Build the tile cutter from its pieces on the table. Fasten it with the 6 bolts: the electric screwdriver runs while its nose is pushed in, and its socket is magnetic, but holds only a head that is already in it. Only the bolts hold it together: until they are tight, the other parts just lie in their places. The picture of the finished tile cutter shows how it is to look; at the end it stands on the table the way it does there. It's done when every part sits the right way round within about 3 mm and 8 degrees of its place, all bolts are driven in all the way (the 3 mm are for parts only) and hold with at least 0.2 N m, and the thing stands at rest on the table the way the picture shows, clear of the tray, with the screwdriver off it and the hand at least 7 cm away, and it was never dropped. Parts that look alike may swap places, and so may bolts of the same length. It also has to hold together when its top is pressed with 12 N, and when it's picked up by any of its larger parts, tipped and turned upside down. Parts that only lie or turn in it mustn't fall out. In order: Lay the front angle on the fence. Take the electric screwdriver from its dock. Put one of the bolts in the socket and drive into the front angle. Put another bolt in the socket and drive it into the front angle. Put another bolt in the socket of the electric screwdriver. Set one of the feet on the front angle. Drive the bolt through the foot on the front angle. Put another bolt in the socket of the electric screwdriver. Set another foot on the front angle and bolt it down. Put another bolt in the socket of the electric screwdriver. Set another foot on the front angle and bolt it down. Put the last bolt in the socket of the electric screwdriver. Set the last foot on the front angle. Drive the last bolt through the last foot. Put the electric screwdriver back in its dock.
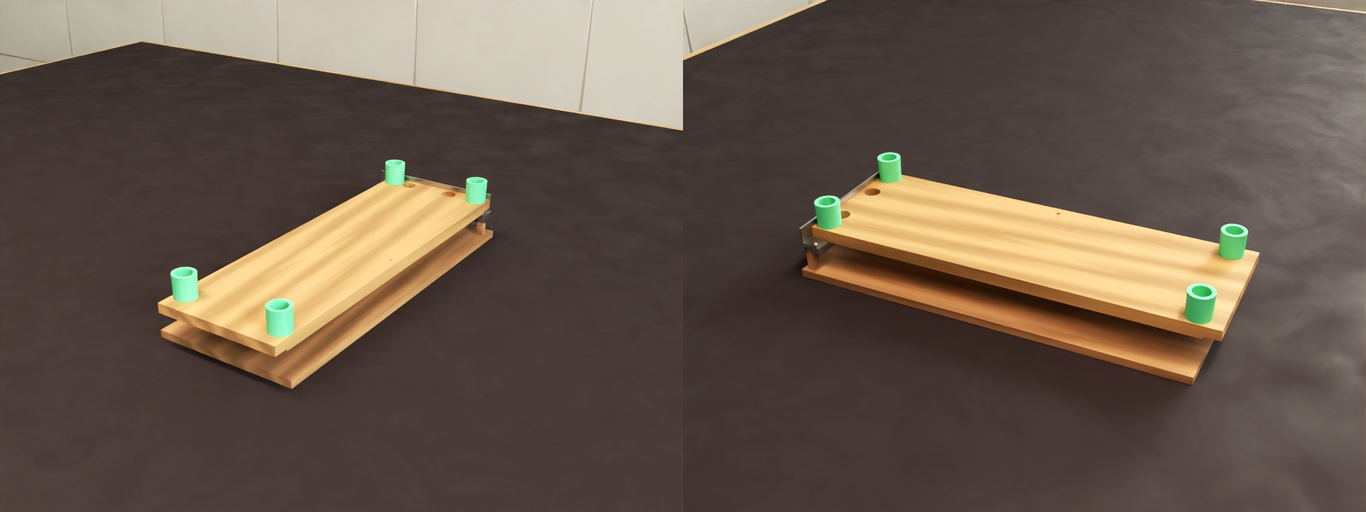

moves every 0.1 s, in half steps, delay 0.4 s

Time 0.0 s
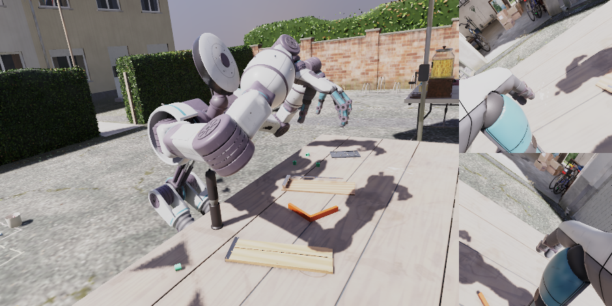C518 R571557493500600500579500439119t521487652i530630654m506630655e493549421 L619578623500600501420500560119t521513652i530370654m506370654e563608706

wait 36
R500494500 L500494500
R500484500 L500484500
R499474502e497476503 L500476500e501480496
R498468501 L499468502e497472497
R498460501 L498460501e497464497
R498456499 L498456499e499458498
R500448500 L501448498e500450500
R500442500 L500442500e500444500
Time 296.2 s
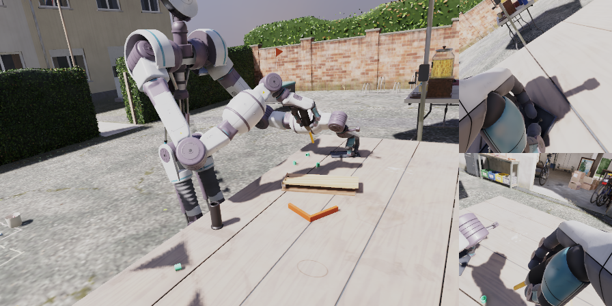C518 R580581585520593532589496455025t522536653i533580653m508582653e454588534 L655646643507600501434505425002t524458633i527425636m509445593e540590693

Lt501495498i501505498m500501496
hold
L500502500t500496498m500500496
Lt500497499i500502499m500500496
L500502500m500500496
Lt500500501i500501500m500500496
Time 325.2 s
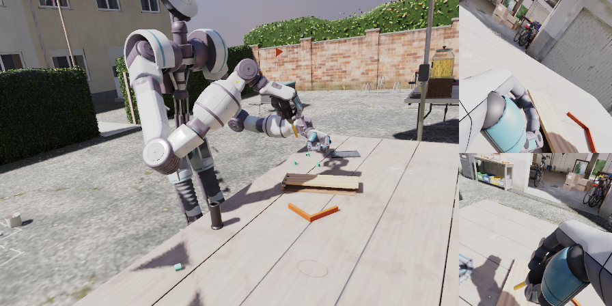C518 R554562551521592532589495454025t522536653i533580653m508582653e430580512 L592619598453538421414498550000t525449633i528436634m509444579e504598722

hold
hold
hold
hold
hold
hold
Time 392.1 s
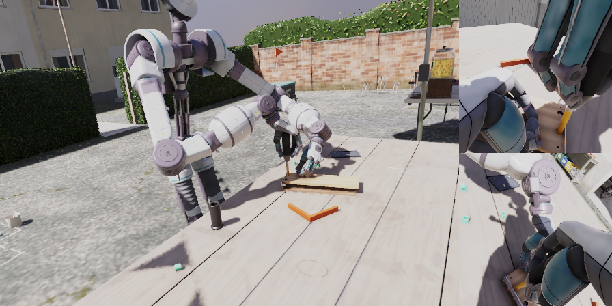C518 R553610573490599497599510512025t522536653i533580654m508582653e435585520 L564635569437577492487500599000t524449632i528434635m509445586e564566703

hold
hold
hold
hold
hold
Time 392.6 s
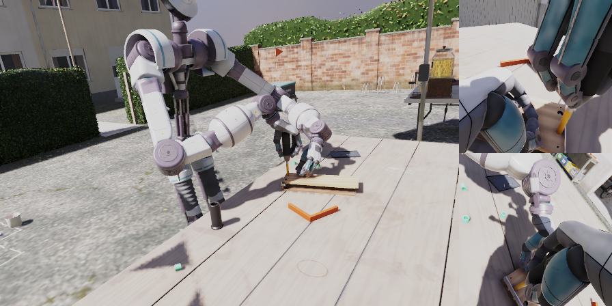C518 R553610573490599497599510512025t522536653i533580654m508582653e435585520 L564635569437577492487500599000t524449632i528434635m509445586e564566703

hold
hold
hold
hold
hold
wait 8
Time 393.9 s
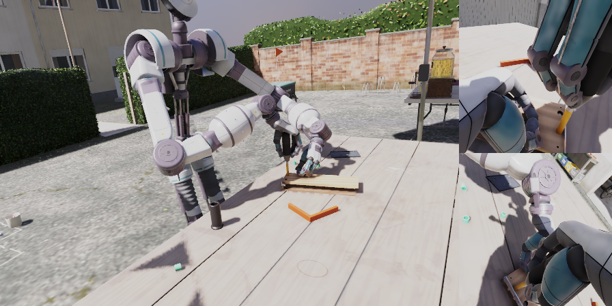C518 R553610573490599497599510512025t522536653i533580654m508582653e435585520 L564635569437577492487500599000t524449632i528434635m509445586e563566703

hold
hold
R500496500
hold
hold
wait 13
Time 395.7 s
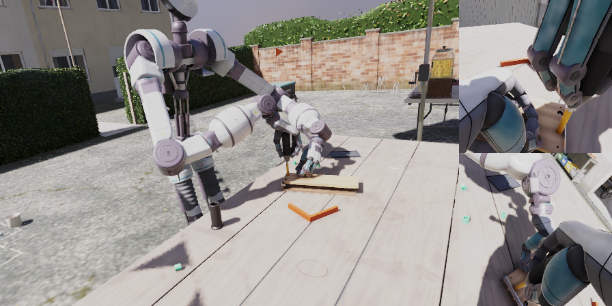C518 R553610573490599497599510512025t522536653i533580654m508582653e435585520 L564635569437577492487500599000t524449632i528434635m509445586e563566703

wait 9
Rt501526491
hold
hold
hold
hold
R500500500
R498506499
R498510499
R498512499
R500516500
R500514500
R499512498m501488496
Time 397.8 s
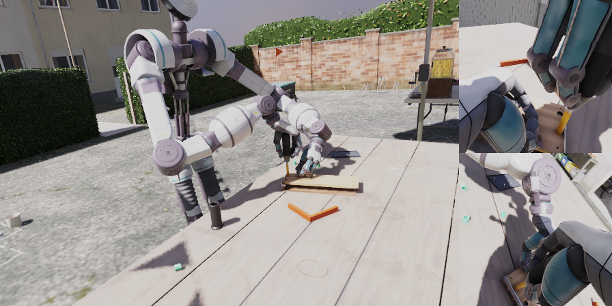C518 R553611573490599497599510512025t522536653i533580654m508582653e435585520 L564635569437577492487500599000t524449632i528434635m509445586e563566703

R499514498
hold
R498516499t502527491
hold
hold
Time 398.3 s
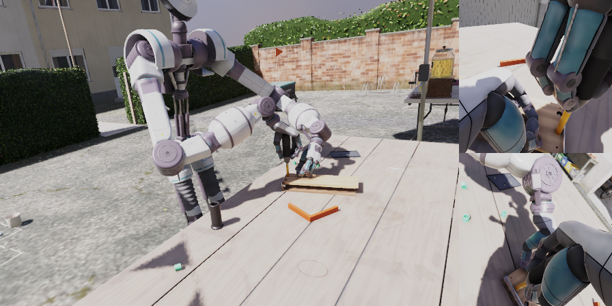C518 R553612573490599497599510512024t522536653i533580654m508582653e434585520 L564635569437577492487500599000t524449632i528434635m509445586e563566703

hold
R498516499
hold
R499516498
hold
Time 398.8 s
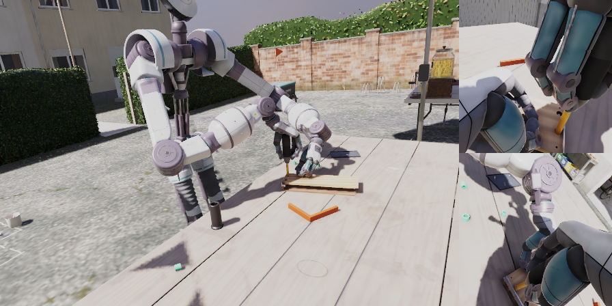C518 R553612573490600497599510512024t522536653i533579654m509582653e434585520 L564635569437577492487500599000t524449632i528434635m509445586e563566703

hold
R498516499
hold
R498518499
Rt505527491
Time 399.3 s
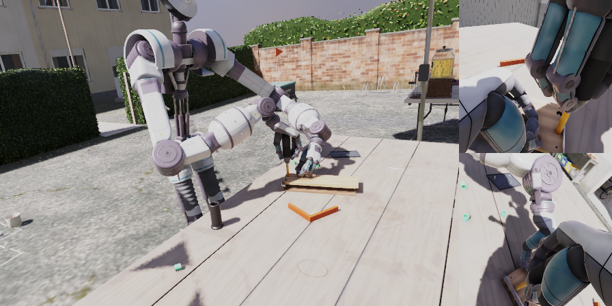C518 R553612573490600497599510512025t522536653i533579654m509582653e434585520 L564635569437577492487500599000t524449632i528434635m509445586e563566703

Rt508528491i498492497
Rm499487496
hold
R499518498499500502500t505528491
hold
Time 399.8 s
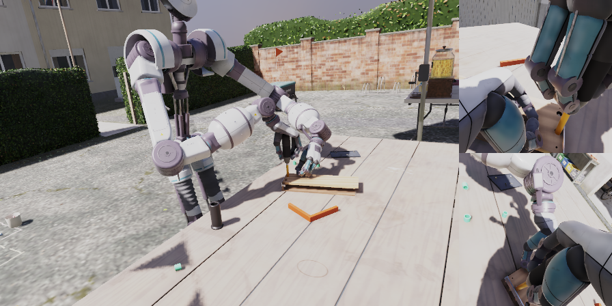C518 R553612573491600498599510513025t519535652i534578653m509583653e434585520 L564635570437577492487500599000t524449632i528434635m509445586e563566703

hold
hold
hold
hold
hold
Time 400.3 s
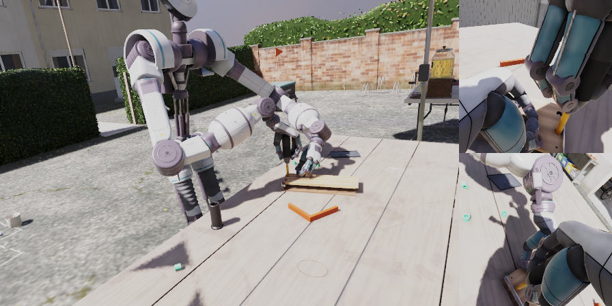C518 R553612573491600497599510513025t521535653i534579653m509582653e434585520 L564635569437577492487500599000t524449632i528434635m509445586e563566703

Rt505528491
hold
hold
hold
hold
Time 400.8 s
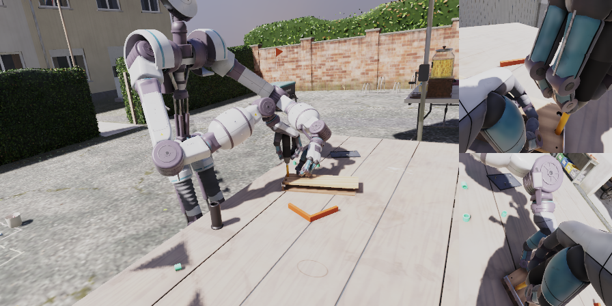C518 R553612573491600497599510513025t521535653i534579653m509582653e434585520 L564635569437577492487500599000t524449632i528434635m509445586e563566703

hold
hold
hold
hold
hold
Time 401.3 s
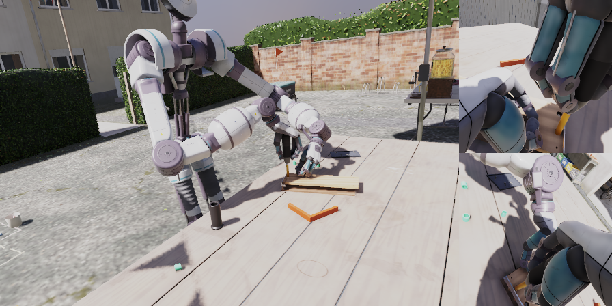C518 R553612573491600497599510513025t522535653i534579653m509582653e434585520 L564635569437577492487500599000t524449632i528434635m509445586e563566703

Re481550563
hold
Rt502528490m500489496
hold
hold
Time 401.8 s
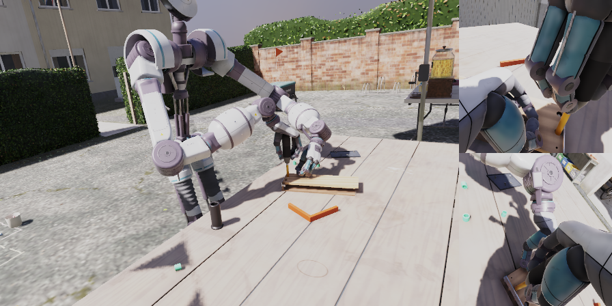C518 R553612573491600497599510513025t522535653i534579653m509582653e434585520 L564635569437577492487500599000t524449632i528434635m509445586e563566703

hold
R498520499
hold
hold
hold
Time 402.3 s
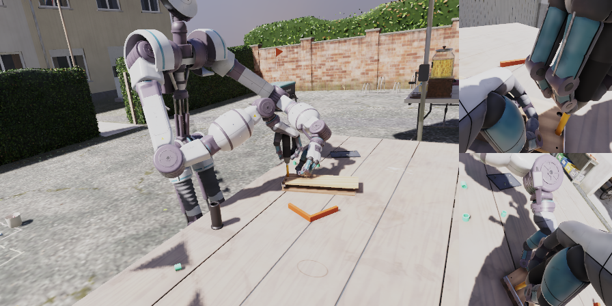C518 R553613573491600497599510513024t523535652i533579653m509581653e433591528 L564635569437577492487500599000t524449632i528434635m509445586e563566703

hold
hold
hold
hold
hold
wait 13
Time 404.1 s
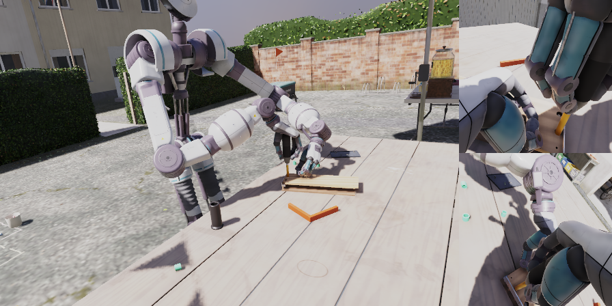C518 R553613573491600497599510513024t523535652i533579653m509581653e433591528 L564635569437577492487500599000t524449632i528434635m509445586e563566703

hold
hold
hold
hold
hold
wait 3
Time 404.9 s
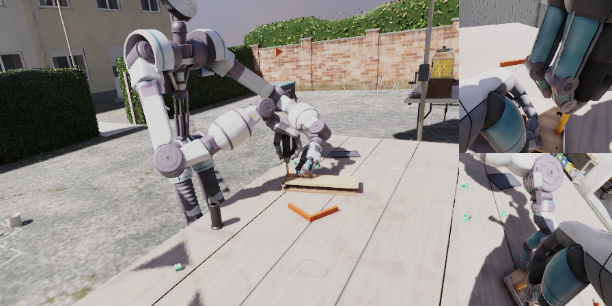C518 R553613573491600497599510513024t523535652i533579653m509581653e433591528 L564635569437577492487500599000t524449632i528434635m509445586e563566703

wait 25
R498516499 L501504498
R498514499 L501506498
R498510499 L501508498
R498506499 L502508501
R498504499 L500508500
R498502499 L500508500
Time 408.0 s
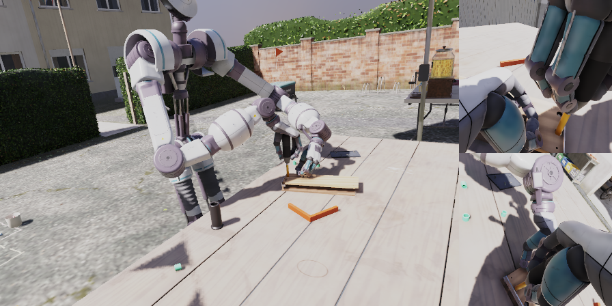C518 R553613573490600497599510513024t522535652i533579653m509581653e433591528 L564635569437577492487500599000t524449632i528434635m509445586e563566703

R498502499 L500510500
R498500499 L500512500
R498498499 L500512500
R500496500 L498514501
R500490500t502527491
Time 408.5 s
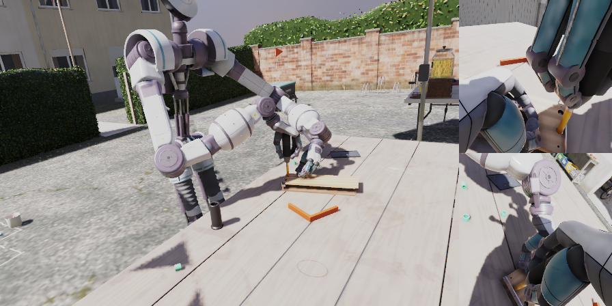C518 R553612573490599497599510513025t523535652i533579653m509582653e433591528 L564637569437577492487500599000t524449632i528434635m509445586e563567702

R498482499
R498478499
R500478500 L498508501
R502476501 L501494502e508492502
R504476501500502500500 L511478505
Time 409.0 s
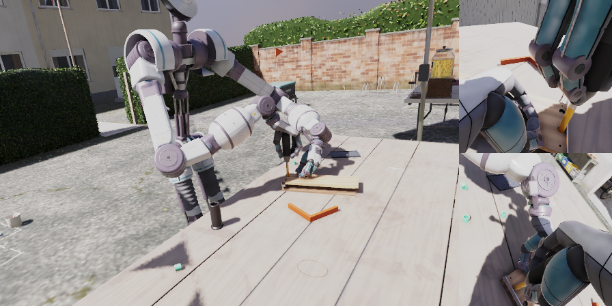C518 R553610573490599497599510513025t523536652i534580653m509582653e433591528 L564638569437577492487500599000t526449632i528434635m509445586e563567702

R506474502502502499500 L532460519501502496500t499501501i500499500m500500501
R505474504502504499500 L548454538500506492500t499502501m500501504
R509476505504508499500 L561458552499508487500t499506501i499494500m500502505
R516476509507512498500 L565466559500508485500t500503501i500498501m499500506
R522476510510514494500 L572472563500508484500t500505501i499495501e516458531
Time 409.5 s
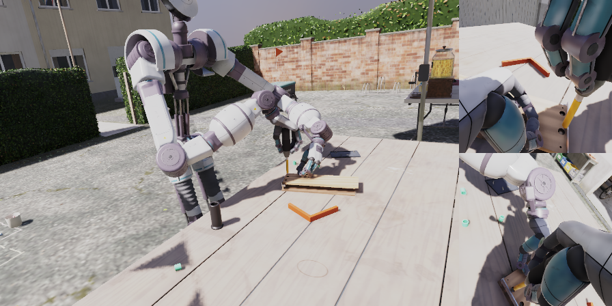C518 R553604573490599498599510512025t523536652i534580653m509582653e436590527 L566634570437578492487500599000t525449632i528434635m509445586e564565703

R522478512510516494500 L575476566500510484500t500505500i499496500
R524480513510516494500 L577486567500510484500t500504500
R524482513510516494500 L575496566500510485500i500498500
R524480511510516494500 L579498567500510485500
R525476509510516494500 L580498565500510484500e508476515
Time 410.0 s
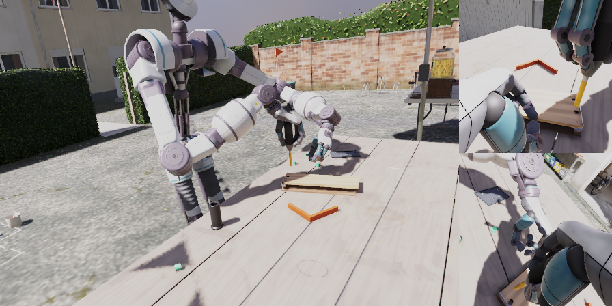C518 R558597575494600505600506503025t523536652i534580653m509582653e439590529 L584624585448586496494502600000t524454633i527429636m508446593e568556712

R525478509510518494500 L580500565500510484500
R522480512510518494500 L577500567498510483500
R522480512508516494500e514498504 L575500568498510483500
R524478511510516494500e516488486 L577500569499510481500
R526478509510518494500e517490492 L578502565498508483500
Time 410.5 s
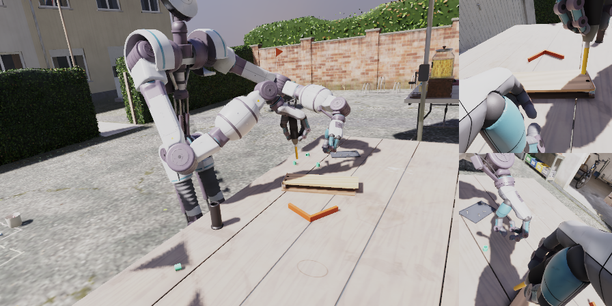C518 R565592578500599515599502488025t523536652i534580653m509582653e443593536 L606623603461592499504503600001t524457633i527426636m508446593e570549717

R524482511510518494500e516492496 L576506562498508483500
R524482513510516494500e514488487 L574510564498510483500
R522482510508514494500 L573516566498510483500
R520482510508514494500e512496501 L574524562496508482500
R516484509510514494500e511496499 L572532561496508484500
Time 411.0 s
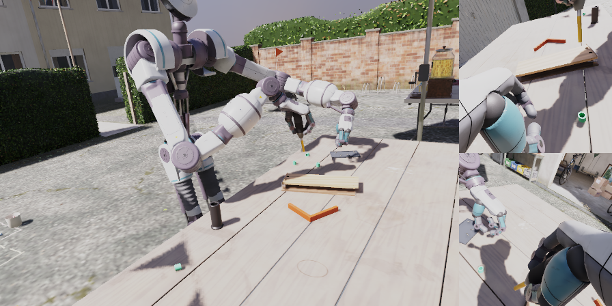C518 R572587581508597524596499472025t523536652i534580653m509582653e448592537 L628623620476597499513504599001t524457633i527426636m508446593e571545720

R513486506507510496500e510492492 L561542552497508487500
R511488505505508497500e509488488 L545550539499506489500
R509490505503506497500e508486486 L525548521502504492500
R507490504502506499500e508488486 L510536509
R502494501502504499500 L499522502
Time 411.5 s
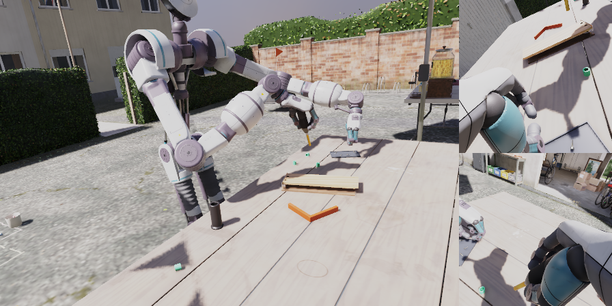C518 R577582584517594530591497459025t523536652i534580653m509582653e452590536 L648629637490599496522506597001t524457633i527426636m508446593e572545717

hold
hold
hold
L500502500
hold
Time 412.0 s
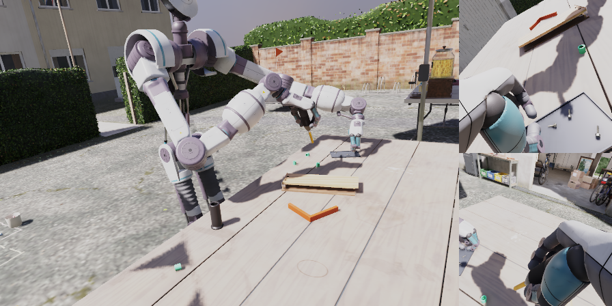C518 R580581585520593532589496455025t523536652i534580653m509582653e454587534 L653639642494600497525505597001t524457633i527426636m508446593e573549709

R500498500
hold
hold
hold
hold
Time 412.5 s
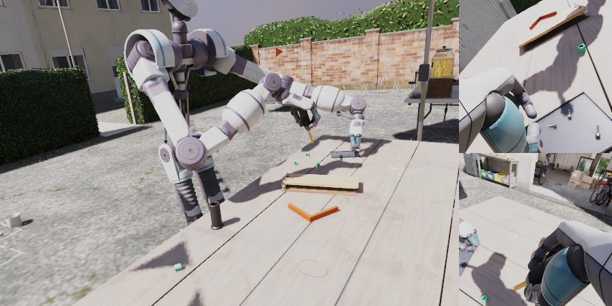C518 R580581585520593532589496455025t523536652i534580653m509582653e453587534 L653639642494600497525504597001t524457633i527426636m508446593e573549709

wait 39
Rm499488495
hold
hold
hold
hold
hold
hold
L496502501500504500500
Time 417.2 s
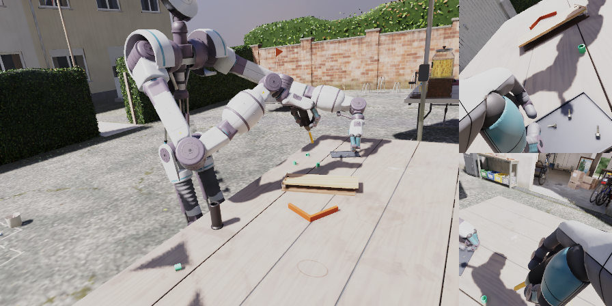C518 R580581585520593532589496455025t523536652i533580653m508582653e454587534 L653639642494600497525504597001t524457633i527426636m508446593e573549709

L493506502498510499500
Rt501527491 L489512503500516500500
L487514503500518500500
L487516503500520500500
L487516503500518500500
L492518500502512501500
L496516501502506501500
L498510499
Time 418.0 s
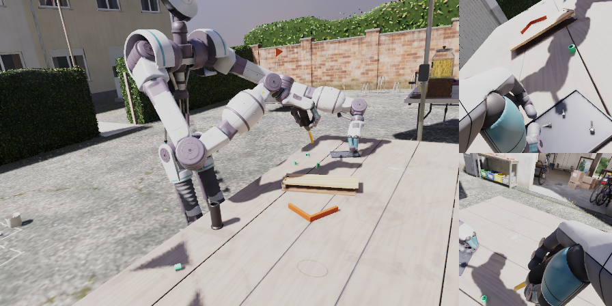C518 R580581585520593532589496455025t522536652i533580653m508582653e454587534 L651641642494600497534505594001t524457633i527426636m508446593e573550707

hold
hold
hold
hold
L500502500
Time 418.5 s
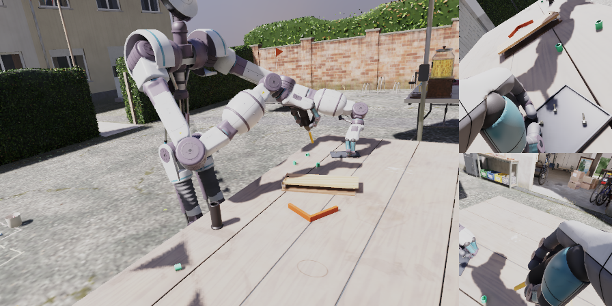C518 R580581585520593532589496455025t522536652i533580653m508582653e454587534 L649645642494600498543505590001t524457633i527426636m508446593e574551702

hold
L500502500
L500502500
Lt500497500i500503500
Lt500497499i500502499m500500499
Lt500496498i500503498m500500496
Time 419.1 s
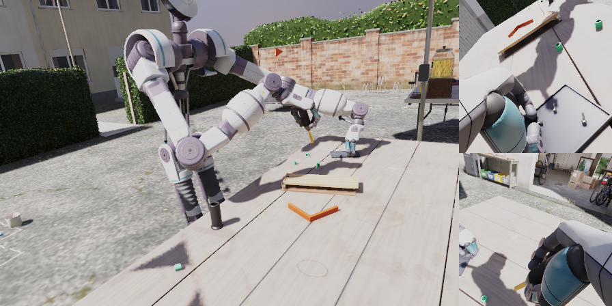C518 R580581585520593532589496455025t522536652i533580653m508582653e454587534 L649646642494600498543505590001t524457633i527426636m508446593e574552701

L500502500t501495498i501504498
L500502500m500500496
Lm500500496
L498500499t500499500m501500496
Rm501488495 L498502499t500498500i500502500m501500496
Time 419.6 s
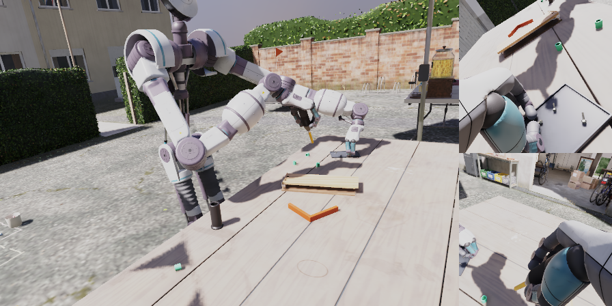C518 R580581585520593532589496455025t522536652i533580653m508582653e454587534 L649646642494600498543505590000t524454632i527429634m508446591e574552701

L499504502m500500496
Lm500500496
Lt500499500i500501501m500500497
hold
Lm500500501
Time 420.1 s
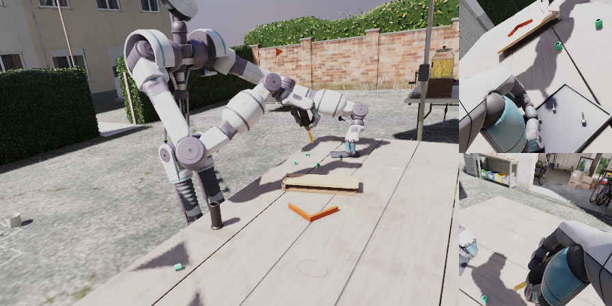C518 R579580585520593532589496455025t522536652i533580653m508582653e454587534 L649646642494600498543505590000t525451632i528432633m509445585e574552701

L499502502
Lt500497499i500501500
Li500502499
Lt500496499i500503499m500499499
Lm500499497
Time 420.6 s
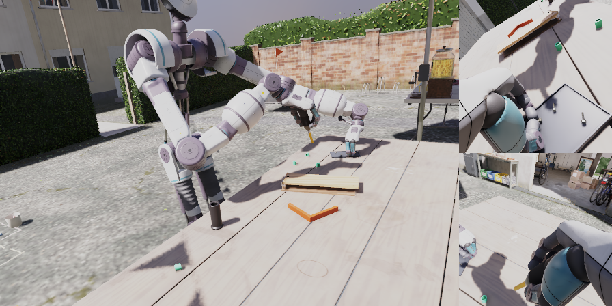C518 R579581585520593532589496455025t522536652i533580653m509582653e453587534 L649646642494600498543505590000t525451632i528433634m509445582e574552701

hold
Li501504498
Lm500500498
hold
Lt501496498
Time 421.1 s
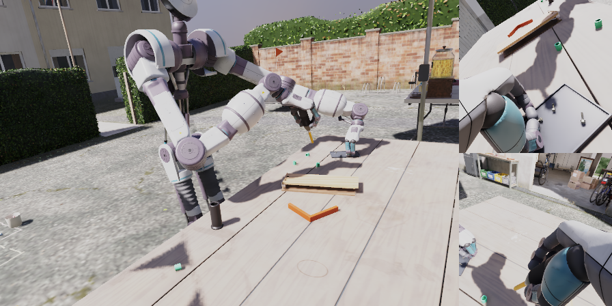C518 R579581585520593532589496455025t522536652i533580653m509582653e454587534 L649646643494600498543505590000t524450633i528433635m509444581e574552701

Li500503499
hold
hold
hold
hold
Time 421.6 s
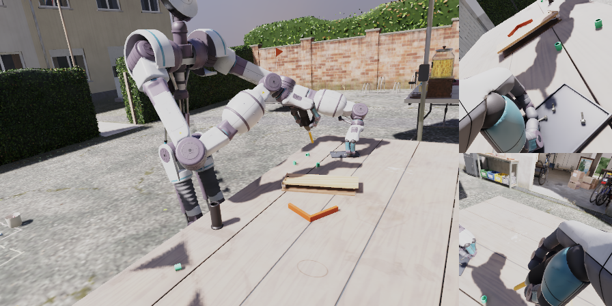C518 R579581585520593532589496455025t522536652i533580653m509582653e454587534 L649646643494600498543505590000t525450632i528434634m509444578e574552701

L500490500
L498472499
L492458492500494506500
L480456482501484513500
L503514505499504496500
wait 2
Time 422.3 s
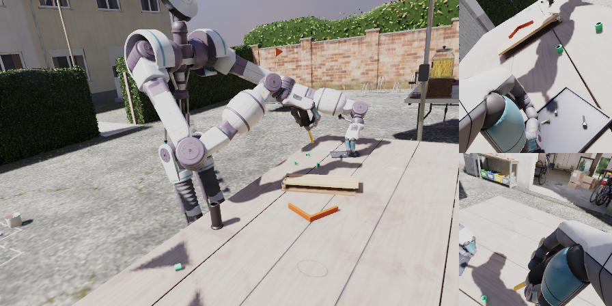C518 R580581585520593532589496455025t522536652i533580653m509582653e454588534 L649643642493600498543505590000t525450632i528434634m509444578e574551704

Rt502527491
hold
hold
hold
hold
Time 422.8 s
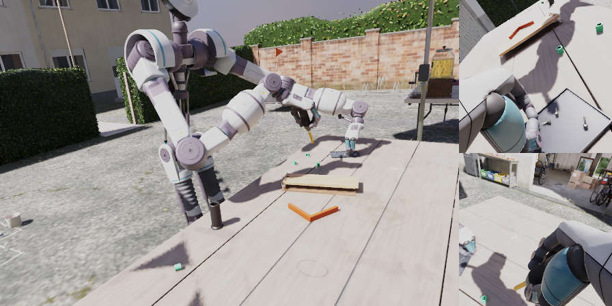C518 R580581585520593532589496455025t522536652i533580653m509582653e454588534 L649643642494600497543505590000t525450632i528434634m509444578e573551704

hold
hold
hold
hold
hold
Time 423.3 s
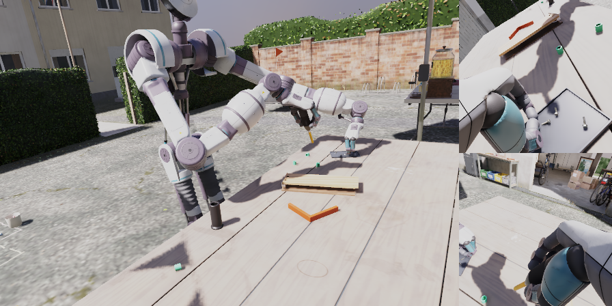C518 R580581585520593532589496455025t522536652i533580653m509582653e454587534 L649643642494600498543505590000t525450632i528434634m509444578e573551704

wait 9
Ri498489497
hold
hold
hold
hold
hold
hold
hold
Rt503527491
hold
hold
hold
hold
hold
hold
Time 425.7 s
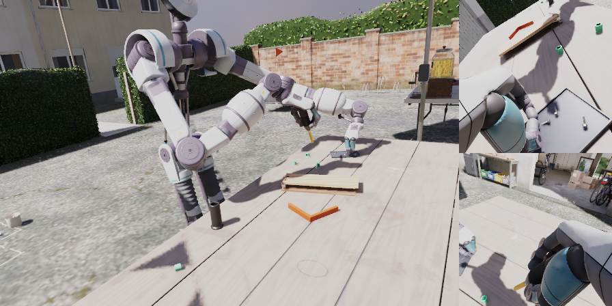C518 R580581585520593532589496455025t523535652i533580653m509582653e454587534 L649643642494600498543505590000t525450632i528434634m509444578e573551704

hold
hold
hold
hold
hold
hold
hold
hold
hold
hold
hold
hold
hold
hold
hold
hold
hold
hold
hold
Rt502526491
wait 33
L493500502500498500500t500498499i500501499m500500502
L486502506500494500500t499500500i500499500m500500507
L485508508500494500500t499506501i499495501m500501513
L491512504499496502500t500508501i499493501
L496510501m500502506
Lm499500503
hold
L498500499
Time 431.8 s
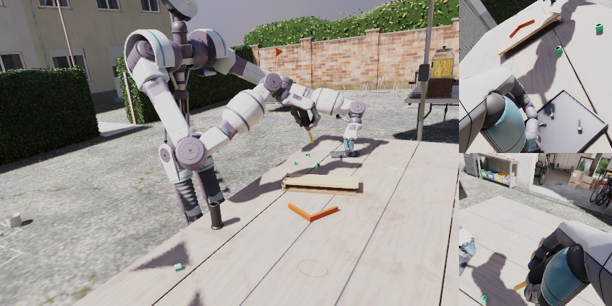C518 R580581585520593532589496455025t523535652i533580653m509582653e454587534 L646644643494600498541504591000t524451633i527432635m509445585e572552708

hold
hold
L500500500
L500502500
hold
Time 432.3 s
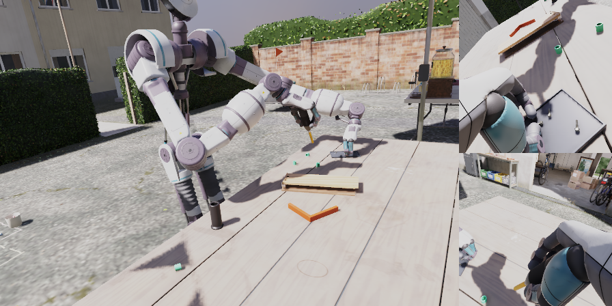C518 R580581585520593532589496455025t523535652i533580653m509582653e454587534 L646645643493600498540505592001t524457633i527426635m508446593e571552708

L500502500t500497500i500502500
L500502500t500498500i500501500
L500504500t500496499i500503499m500500498
Lt501495498i501505498m501501496
Lt501495498
